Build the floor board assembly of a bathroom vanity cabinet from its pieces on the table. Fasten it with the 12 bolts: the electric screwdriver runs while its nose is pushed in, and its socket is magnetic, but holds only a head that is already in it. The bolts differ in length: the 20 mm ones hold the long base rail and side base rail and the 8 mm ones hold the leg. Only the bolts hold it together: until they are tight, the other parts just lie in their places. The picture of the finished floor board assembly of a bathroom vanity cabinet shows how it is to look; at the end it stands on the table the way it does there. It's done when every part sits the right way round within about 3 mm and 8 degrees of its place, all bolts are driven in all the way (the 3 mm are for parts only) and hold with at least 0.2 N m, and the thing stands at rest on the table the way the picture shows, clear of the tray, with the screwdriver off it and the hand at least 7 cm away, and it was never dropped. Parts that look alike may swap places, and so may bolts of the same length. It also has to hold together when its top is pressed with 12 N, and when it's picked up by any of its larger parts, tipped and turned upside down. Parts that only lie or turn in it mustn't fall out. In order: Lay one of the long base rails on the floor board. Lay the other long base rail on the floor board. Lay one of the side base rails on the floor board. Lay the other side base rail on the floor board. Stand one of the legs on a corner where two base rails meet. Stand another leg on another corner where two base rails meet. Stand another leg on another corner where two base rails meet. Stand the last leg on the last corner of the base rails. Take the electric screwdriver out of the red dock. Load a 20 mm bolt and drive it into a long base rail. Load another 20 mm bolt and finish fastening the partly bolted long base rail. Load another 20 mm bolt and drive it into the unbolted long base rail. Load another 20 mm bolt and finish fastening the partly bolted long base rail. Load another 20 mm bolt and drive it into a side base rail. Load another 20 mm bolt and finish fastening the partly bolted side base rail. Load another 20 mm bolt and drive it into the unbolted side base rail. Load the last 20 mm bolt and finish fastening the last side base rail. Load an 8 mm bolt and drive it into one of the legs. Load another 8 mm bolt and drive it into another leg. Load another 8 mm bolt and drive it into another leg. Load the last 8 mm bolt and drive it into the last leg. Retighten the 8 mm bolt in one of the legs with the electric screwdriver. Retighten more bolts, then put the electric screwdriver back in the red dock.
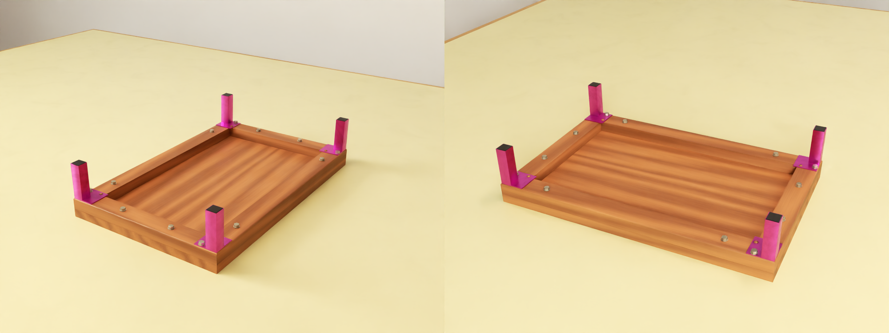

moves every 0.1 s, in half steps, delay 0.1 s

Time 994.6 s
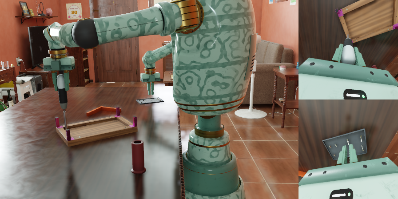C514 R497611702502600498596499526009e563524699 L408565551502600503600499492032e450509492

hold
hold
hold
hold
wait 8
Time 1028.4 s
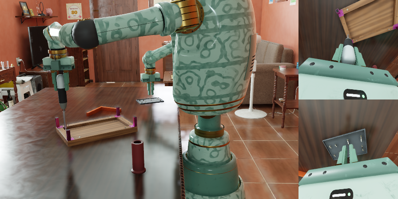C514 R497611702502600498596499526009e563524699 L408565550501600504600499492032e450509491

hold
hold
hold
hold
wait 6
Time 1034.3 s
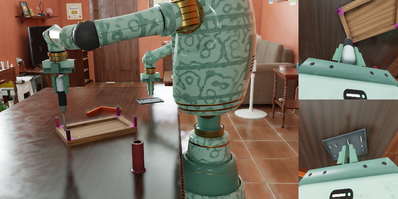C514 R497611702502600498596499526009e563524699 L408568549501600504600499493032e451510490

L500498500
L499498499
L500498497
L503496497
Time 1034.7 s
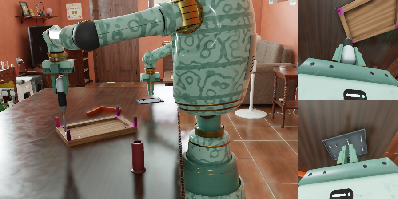C514 R497611702502600498596499526009e563524699 L408568549501600504600499492032e451510490

L506496500
L503496503
L500498503
hold
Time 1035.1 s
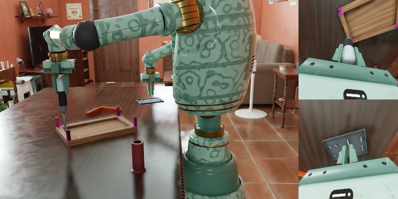C514 R497611702502600498596499526009e563524699 L408568549501600504600499492032e451510490

L501500499
hold
L501498499
hold
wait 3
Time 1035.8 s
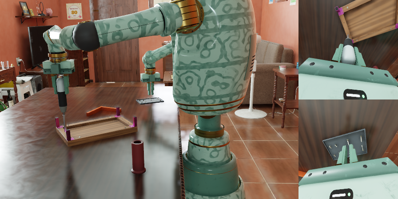C514 R497611702502600498596499526009e563524699 L408568549501600504600499492032e451511490

hold
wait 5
L500502500
L500506500
L501510499
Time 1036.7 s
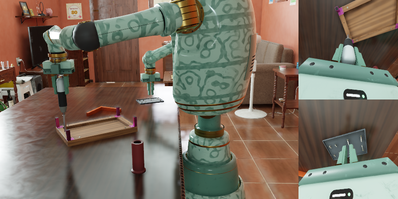C514 R497611702502600498596499526009e563524699 L408569549501600504600499492032e451511490

L501510499
L501510499
L501510501
L501512501
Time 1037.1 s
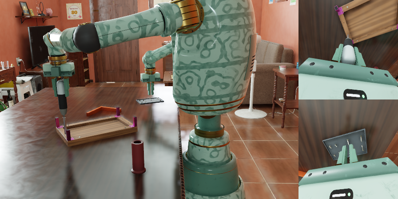C514 R497611702501600498596499526009e563524699 L408571549501600504600499492032e451512490

L500510500
hold
hold
hold
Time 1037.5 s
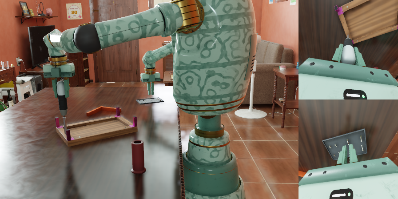C514 R497611702501600498596499526009e563524699 L408572549501600504600499493032e451512491

hold
hold
L501508499
hold
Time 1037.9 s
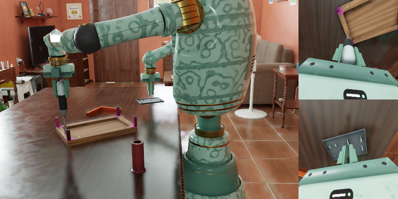C514 R497611702501600498596499526009e563524699 L408572549501600504600499492032e451512491

L500510500
hold
hold
L501510499
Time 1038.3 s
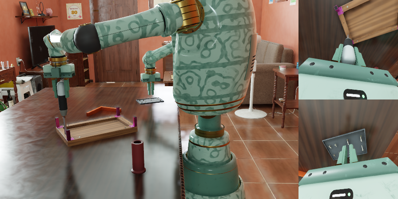C514 R497611702501600498596499526009e563524699 L408572549501600504600499493032e451513491

hold
hold
hold
hold
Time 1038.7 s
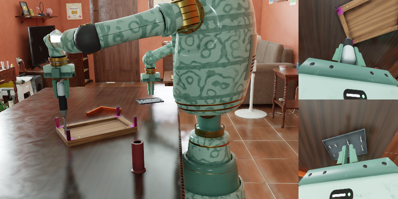C514 R497611702501600498596499526009e563524699 L408572549501600504600499493032e451513491

L501510499
hold
hold
L500510500
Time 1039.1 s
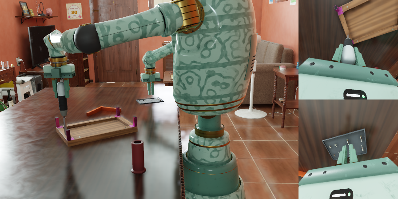C514 R497611702501600498596499526009e563524699 L408573549501600504600499493032e451513491

hold
hold
L501510499
hold
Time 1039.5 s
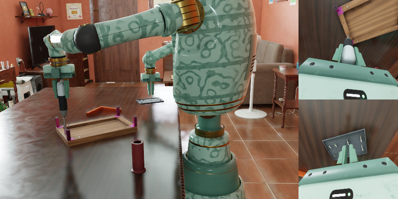C514 R497611702501600498596499526009e563524699 L408573549501600503600499492032e451513491

hold
hold
L500512500
hold
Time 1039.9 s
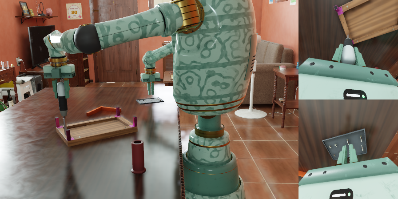C514 R497611702501600498596499526009e563524699 L408573549501600504600499493032e451513491

hold
hold
hold
L501510499
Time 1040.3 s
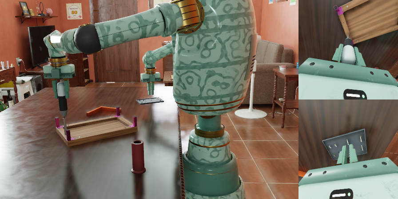C514 R497611702501600498596499526009e563524699 L408573549501600503600499492032e451513491

hold
hold
hold
L501512499
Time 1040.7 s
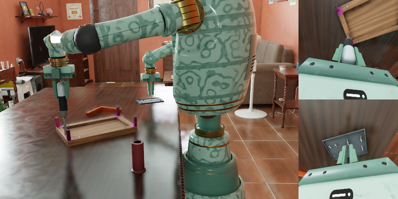C514 R497611702501600498596499526009e563524699 L408573549501600503600499492032e451513491

hold
hold
hold
hold
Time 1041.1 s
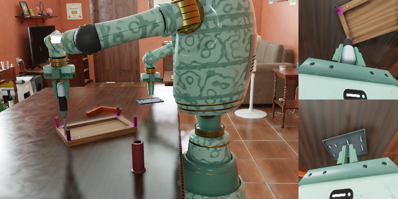C514 R497611702501600498596499526009e563524699 L408573549501600504600499492032e451513491

hold
hold
hold
hold
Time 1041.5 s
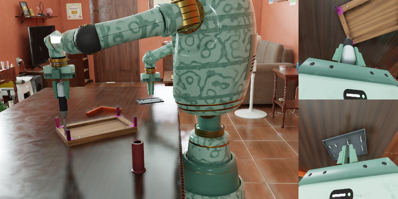C514 R497611702501600498596499526009e563524699 L408573549501600504600499492032e451513491

hold
hold
L500510500
hold
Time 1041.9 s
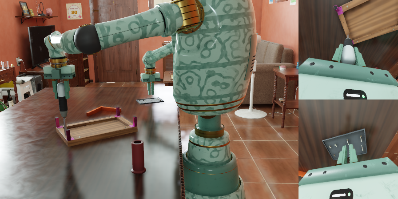C514 R497611702501600498596499526009e563524699 L408573549501600504600499492032e451513491

L501510499
hold
hold
L500510500
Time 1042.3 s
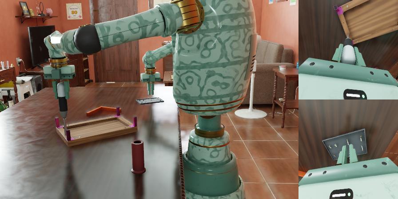C514 R497611702501600498596499526009e563524699 L408574549501600504600499493032e451513491

hold
L501510499
hold
hold
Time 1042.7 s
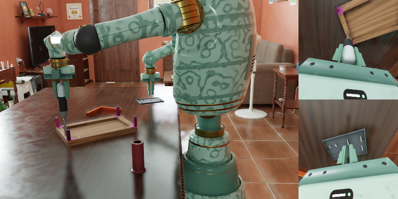C514 R497611702501600498596499526009e563524699 L408574549501600503600499492032e451513491

L500512500
hold
hold
hold
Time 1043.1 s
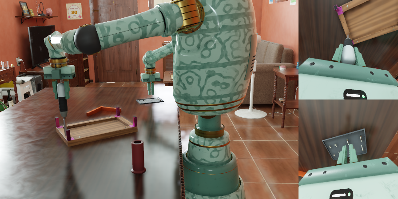C514 R497611702501600498596499526009e563524699 L408574549501600503600499493032e451513491

hold
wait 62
R500506500
R499516501
R501526501
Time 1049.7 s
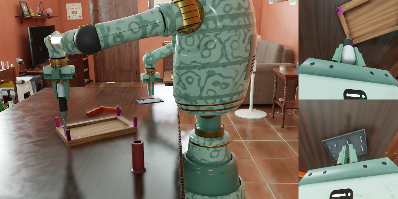C514 R497612702501600498596499526009e562524699 L408574549501600503600499492032e451513491

R501532501500502500500
R500528500
R499522499
R499512499
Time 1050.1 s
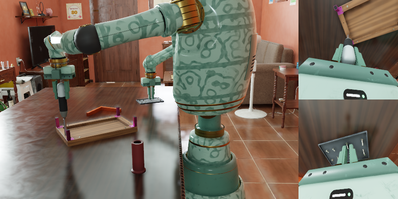C514 R497618703501600498597499525009e561527697 L408574549501600503600499492032e451513491

R499506499
hold
hold
R499502499500500500491
hold
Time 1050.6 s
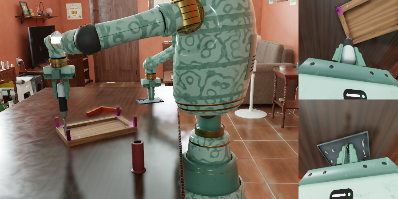C514 R497619703501600498597499525009e560528697 L408574549501600503600499492032e451513491

hold
hold
hold
hold
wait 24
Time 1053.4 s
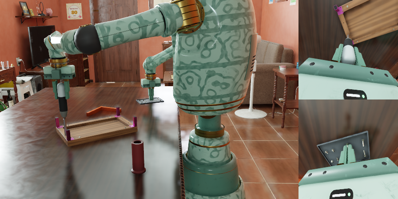C514 R497619702501600498597499525002e560528697 L408574549501600503600499492032e451513491

hold
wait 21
R500498500
R497490500
R496476496500498500500
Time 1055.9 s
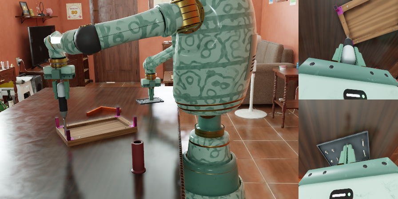C514 R497619702501600498597499526002e561528697 L408574549501600503600499492032e451513491

R492460485501494501500
R487448471501488504500
R478446452503478506500
R470446435504472510500
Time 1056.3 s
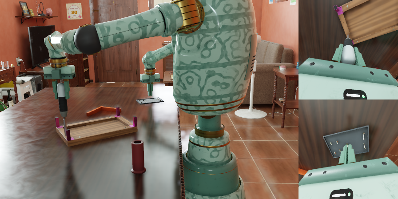C514 R495610698499600499595501532002e563525699 L408574549501600503600499492032e451513491

R468448426505468512500
R467448422504466513500
R467452422504466513500e484490504
R467460422504466513500
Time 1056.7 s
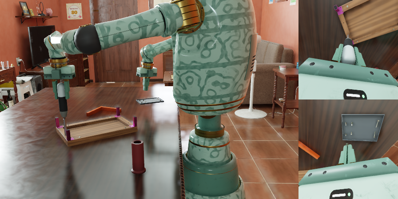C514 R488598682489599502583508555002e562522699 L408574549501600503600499492032e451513491

R464470419504464513500
R461482416504464513500
R461490413505462514500
R460496409505462514500
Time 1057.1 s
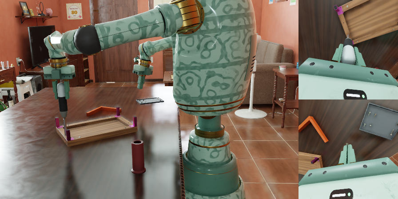C514 R480592664479598501564513576002e556523699 L408574549501600503600499492032e451514491

R462500411505464514500
R464500411505462514500
R464500411505462514500
R464498411505462514500
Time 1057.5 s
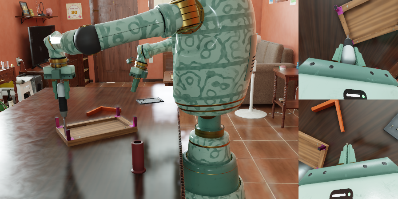C514 R472592644469595498539515591002e546529694 L408574549501600503600499492032e451514491

R463500409505462514500
R463500409505462514500
R464500411505464514500
R463502409504462516500
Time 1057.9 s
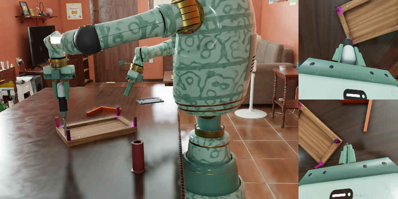C514 R465592624461592492509513599002e536535686 L408574549501600503600499492032e451514491

R464508411504462516500
R466514412505464514500
R469522412505464514500
R467526411505462514500
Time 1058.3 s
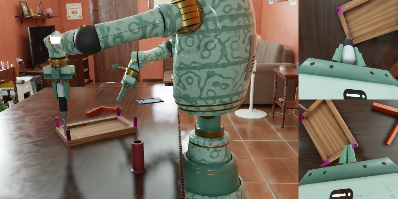C514 R457595605454587483480509598002e526539676 L408574549501600503600499492032e451514491

R469526412505462514500
R471528418505466514500 L501510499
R477534437502474511500 L501504499
R485542457501482507500 L501500499
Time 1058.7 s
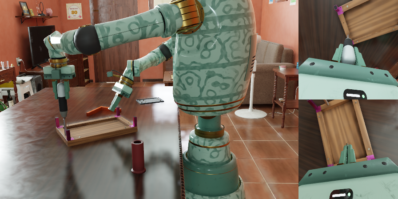C514 R451601586451583474455502589002e517543663 L408574549501600504600499492032e451514491

R492546480501490504500 L501500499
R500548494
R501546501
R500538503 L501506499
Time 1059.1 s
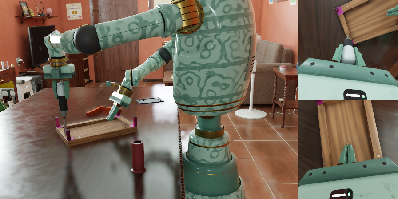C514 R449612582451582471449500586002e517547656 L408573549501600504600499492032e451513491

R500526503 L501512499
R500516503 L501516499
R500510503
hold
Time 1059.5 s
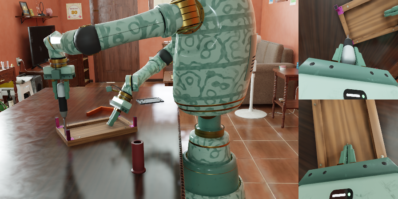C514 R449616583451582471449500586002e517549655 L408574549501600504600499494032e451514491

R500504500
hold
hold
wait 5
L500502500
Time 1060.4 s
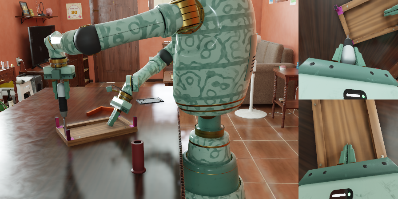C514 R449616583450582471449499586002e517549655 L408574549501600504600499493032e451514491

L500468500
L503432500501502499500
L513418505507506496500
R501502501 L526430514515512492500
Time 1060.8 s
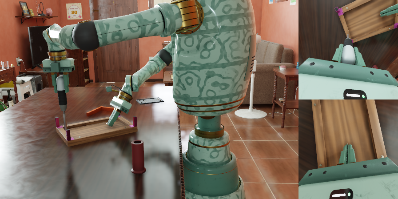C514 R449616583451582471449500586002e517549655 L409564549502600505600499491032e451510490

R501496501 L546456523523520487500
R501488501 L561468531530528483500
R500474500 L573474536536532478500
R500464500 L580476540538534476500
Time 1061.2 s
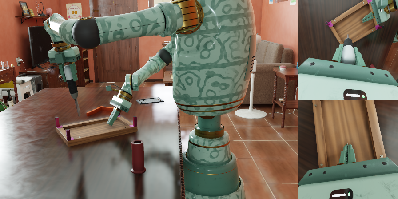C514 R449614583451582471449500586002e517548656 L419556555514596522596492474032e452508485

R507460502499498501500 L577480540539536475500
R513458505497494503500 L571482536538534476500
R519464509494490505500 L560484530532526482500
R529470511493486507500 L547488522523520487500
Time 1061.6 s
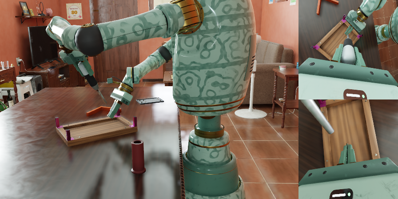C514 R450605583450581468447500585002e517545660 L434553563538583541584487448032e454513482

R539470513492484510500e535494547 L532496514515512492500
R543470515491482511500 L521506514507506496500
R539474513491482511500 L515516513
R534480510492484510500 L515522513
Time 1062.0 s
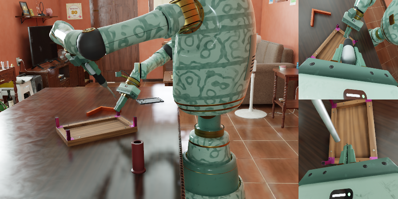C514 R459599587449575458437501578002e523543670 L440553566546577545579488440032e455516482

R524486505495488507500 L512518510
R515490502496494504500 L508510506
hold
L503500500
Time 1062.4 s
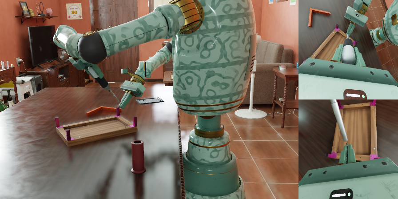C514 R463596588449571451432500573002e528541676 L442557568546577545579488440032e456519483

hold
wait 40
L501498499
L501504499
L503508500
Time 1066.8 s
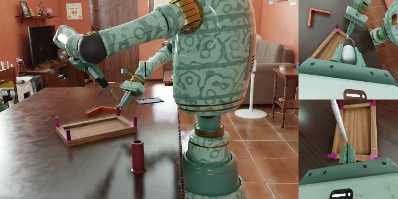C514 R463596588449571451432500573002e528541676 L443557568546577545579488440032e456519483

L501510501
L501510501
L504508502
L504504502
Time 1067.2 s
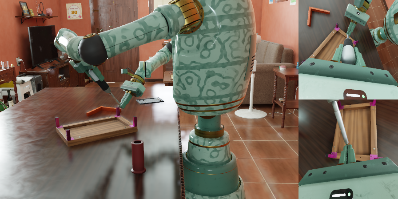C514 R463596588449571451432500573002e528541676 L443560568546577545579488440032e456520483

L504502502
R500496500 L504502502499496496500
R500496500 L504500504492484491500
L504498504487476485500
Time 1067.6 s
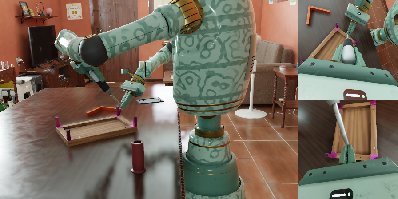C514 R463596588449571452432501573002e528541676 L443561569546577545581485443032e456521483

L501500501485472484500
L499500499485470484500
L499500496485468484500
L502500496485470484500
